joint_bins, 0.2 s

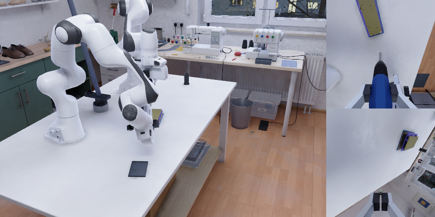R joints -17 19 15 136 62 52 -75, 521 -266 863, -4 76 -65, -35 60 72, 3. L joints 44 13 8 110 -1 57 -38, 440 -119 1044, -1 -3 -100, 100 0 -1, 28. Camera 1158 -1452 1587, -40 82 -42, 90 42 -2

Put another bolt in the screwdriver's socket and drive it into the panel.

129 129 129 131 141 138 170 17 128 128 128 128 128 128 128 0
